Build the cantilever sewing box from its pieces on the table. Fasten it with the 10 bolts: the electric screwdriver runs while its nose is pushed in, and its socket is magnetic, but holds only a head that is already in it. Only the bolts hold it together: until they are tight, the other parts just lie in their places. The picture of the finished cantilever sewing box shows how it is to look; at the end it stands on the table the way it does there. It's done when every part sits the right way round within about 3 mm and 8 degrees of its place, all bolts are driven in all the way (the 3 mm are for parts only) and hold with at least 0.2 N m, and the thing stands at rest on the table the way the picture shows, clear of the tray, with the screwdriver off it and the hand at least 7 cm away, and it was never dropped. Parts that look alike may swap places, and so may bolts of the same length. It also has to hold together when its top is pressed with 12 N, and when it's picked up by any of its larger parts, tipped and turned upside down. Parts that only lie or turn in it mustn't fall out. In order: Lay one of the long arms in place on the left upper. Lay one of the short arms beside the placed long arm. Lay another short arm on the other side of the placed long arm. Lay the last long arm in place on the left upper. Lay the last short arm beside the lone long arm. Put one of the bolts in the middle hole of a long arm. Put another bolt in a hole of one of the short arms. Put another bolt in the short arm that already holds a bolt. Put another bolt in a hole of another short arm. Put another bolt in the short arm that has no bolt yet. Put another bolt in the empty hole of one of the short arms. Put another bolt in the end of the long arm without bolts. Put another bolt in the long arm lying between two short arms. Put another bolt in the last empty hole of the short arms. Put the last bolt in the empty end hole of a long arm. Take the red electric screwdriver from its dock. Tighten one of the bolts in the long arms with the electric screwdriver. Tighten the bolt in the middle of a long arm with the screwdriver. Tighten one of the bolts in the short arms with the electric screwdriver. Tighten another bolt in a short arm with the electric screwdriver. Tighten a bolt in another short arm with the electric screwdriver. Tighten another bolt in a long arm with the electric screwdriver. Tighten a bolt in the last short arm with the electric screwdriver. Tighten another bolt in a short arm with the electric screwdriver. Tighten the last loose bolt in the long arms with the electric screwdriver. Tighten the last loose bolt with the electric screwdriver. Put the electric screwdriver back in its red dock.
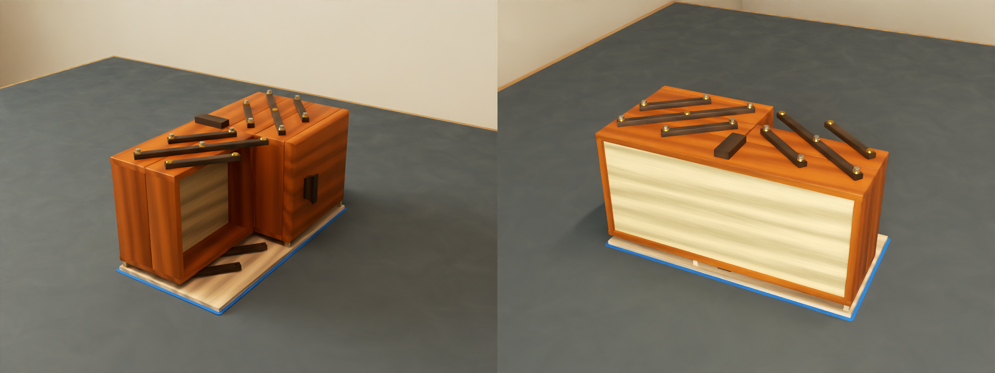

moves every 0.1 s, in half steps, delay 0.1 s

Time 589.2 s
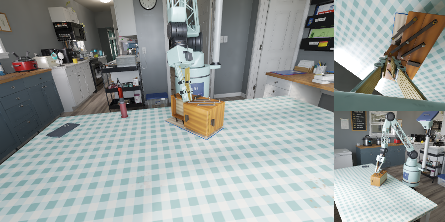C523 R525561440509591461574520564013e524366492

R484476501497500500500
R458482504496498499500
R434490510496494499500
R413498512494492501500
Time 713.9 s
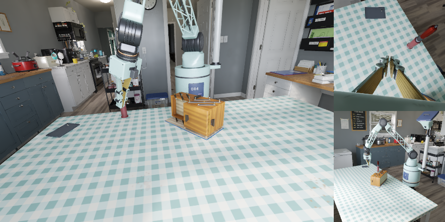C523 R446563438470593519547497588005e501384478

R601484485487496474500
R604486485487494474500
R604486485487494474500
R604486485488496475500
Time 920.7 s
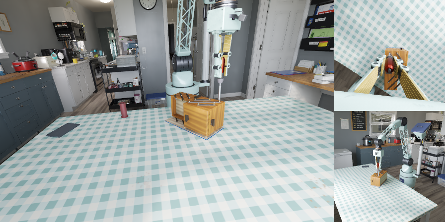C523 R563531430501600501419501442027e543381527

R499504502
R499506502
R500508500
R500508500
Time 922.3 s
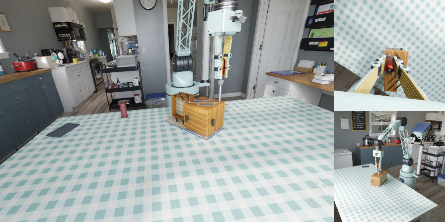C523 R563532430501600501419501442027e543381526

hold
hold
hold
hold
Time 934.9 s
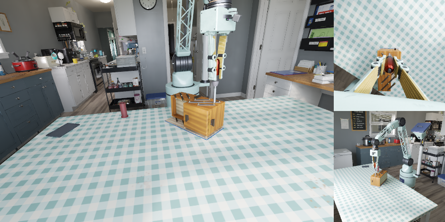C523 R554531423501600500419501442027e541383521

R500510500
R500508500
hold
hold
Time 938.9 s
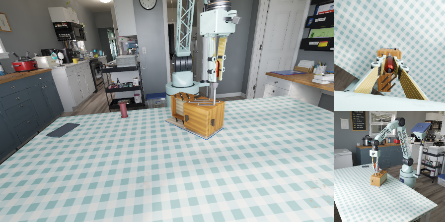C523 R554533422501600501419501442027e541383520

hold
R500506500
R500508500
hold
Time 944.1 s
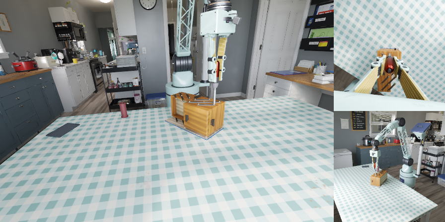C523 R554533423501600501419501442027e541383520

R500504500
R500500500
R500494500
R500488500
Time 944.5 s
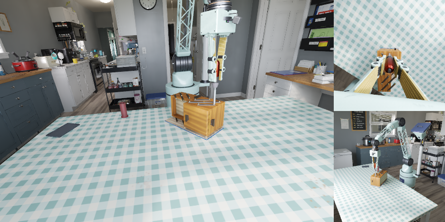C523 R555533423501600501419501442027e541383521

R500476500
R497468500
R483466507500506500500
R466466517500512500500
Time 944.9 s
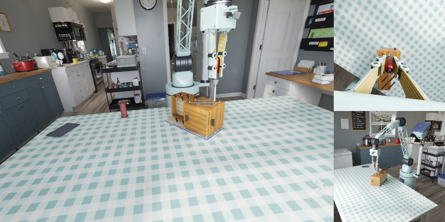C523 R554528423501600500418501442027e540382524

R442470530500518500500
R422478541502522501500
R411486547502526501500
R407490549500528503500
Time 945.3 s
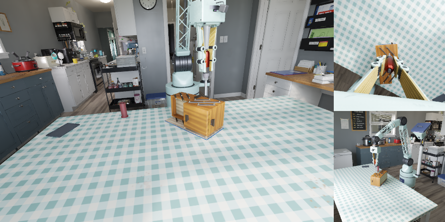C523 R540522430502600500411502455027e534378535

R407496552502526504500
R408500550504526505500
R405504548504528505500
R404504550504528505500
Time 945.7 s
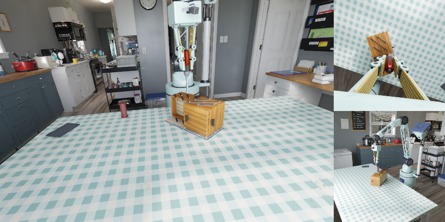C523 R517522442503600499403503477027e528376543

R405506548502528504500
R407508549504528505500
R407510549503526507500
R407510549503526507500
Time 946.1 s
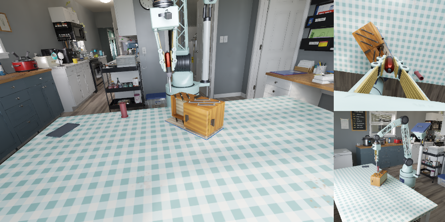C523 R499523451503600499400503496027e524375549

R407512549504528505500
R408514548504528505500
R408516548504526505500
R405516548503526507500
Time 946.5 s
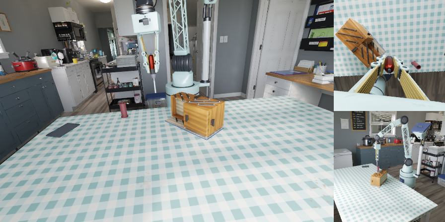C523 R476527463503600499402503519027e519375551

R405516548504528505500
R407518549504528505500
R406520546504528505500
R406520546503528507500
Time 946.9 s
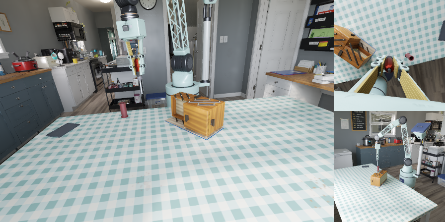C523 R458530472503600499407504537027e511376550

R408522548503526507500
R409524549504526505500
R413526544504526505500
R422528538504522505500
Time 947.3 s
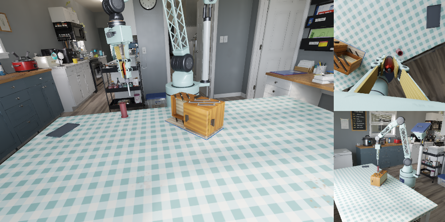C523 R435536483503600498418503557027e501378548

R446530528504516505500
R470534515
R488528506504504505500
R497518500
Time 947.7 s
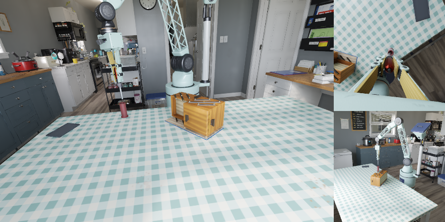C523 R427542488502600499423502563027e494381545

R501506498
hold
hold
R499500502
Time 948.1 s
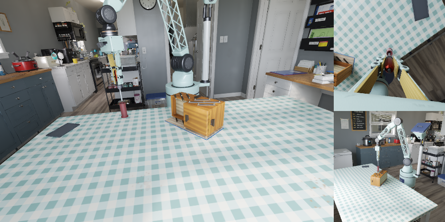C523 R427544488501600500423500564027e494381545

hold
hold
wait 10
R500502500
R500506500
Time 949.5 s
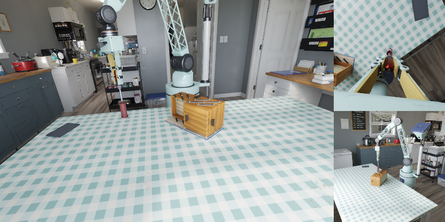C523 R427544488501600500423500564027e494381545

R500518500499498502500
R500530500
R500544500
R500556503
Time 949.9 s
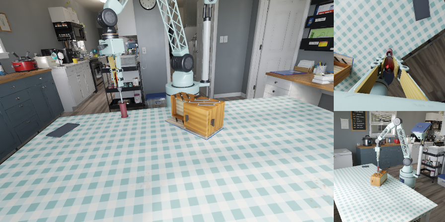C523 R427550488500600500422500563027e491382542

R502560501
R500554500
R501542498
R502528501
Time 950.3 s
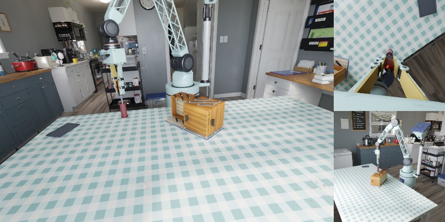C523 R427563488500600500423500563027e483386535

R502520501
R502518501
R500516500
R500514500
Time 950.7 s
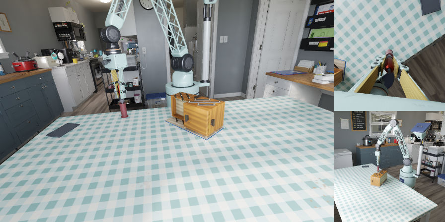C523 R427568488500600500423500563027e481388533

R500512500
R498508499
R500502500
hold
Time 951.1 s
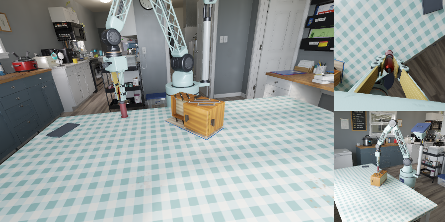C523 R427570488500600500423500563027e479389532

hold
hold
hold
hold
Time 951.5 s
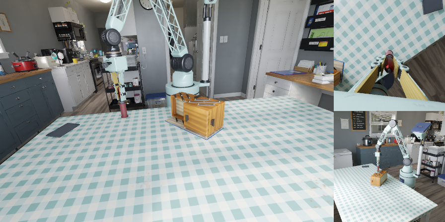C523 R427570488500600500423500563027e479389532

R502500501500500497523
hold
hold
hold
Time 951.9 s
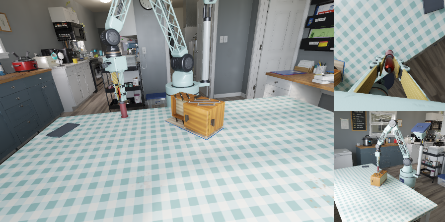C523 R427570488501600499423501563047e479389532

hold
hold
hold
R498490499
R498474499
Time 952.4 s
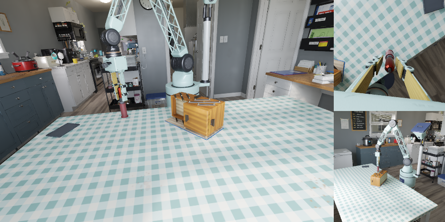C523 R427569488501600499423501563050e479388533

R500452500
R502434501
R500418500
R498412499
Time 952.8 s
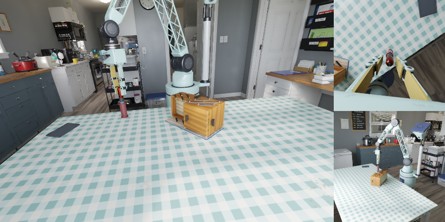C523 R427555488500600499422501563050e488383540

R500416500
R497424500
R499442502
R500462500
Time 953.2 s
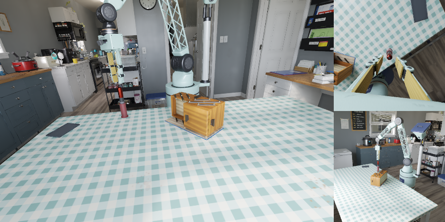C523 R427538488500600499422501563050e497379548

R501484498
hold
hold
hold
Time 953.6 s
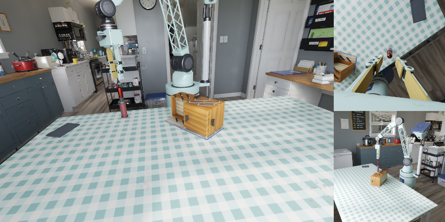C523 R427537488501600499422501563050e498379548

hold
hold
hold
hold
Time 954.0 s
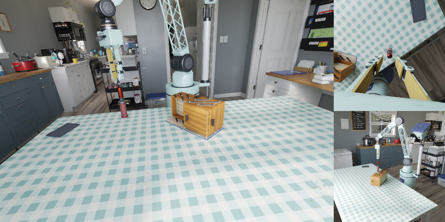C523 R427537488501600499422501563050e498379548

hold
hold
hold
hold
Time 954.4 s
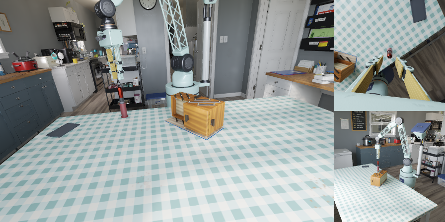C523 R427537488501600499422501563050e498379548

done
